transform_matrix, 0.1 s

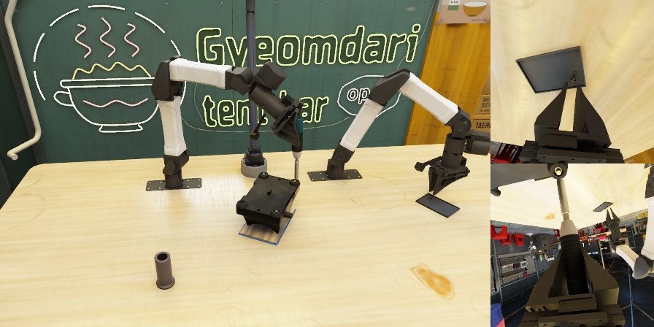R 260 91 251, 39 74 -54, -89 46 0, 31. L 250 579 38, 3 4 -100, -99 -12 -4, 17. Camera 1266 -185 761, -86 10 -49, 12 99 1
right matrix: -0.248 -0.885 0.393 0.260 -0.481 0.465 0.743 0.091 -0.841 -0.005 -0.542 0.251; gripper: 0.031
left matrix: 0.118 -0.992 0.033 0.250 -0.992 -0.117 0.045 0.579 -0.041 -0.038 -0.998 0.038; gripper: 0.017

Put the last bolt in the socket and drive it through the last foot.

right matrix: -0.248 -0.885 0.393 0.260 -0.481 0.465 0.744 0.091 -0.841 -0.005 -0.541 0.252; gripper: 0.021
left matrix: 0.119 -0.992 0.034 0.250 -0.992 -0.117 0.046 0.579 -0.041 -0.039 -0.998 0.038
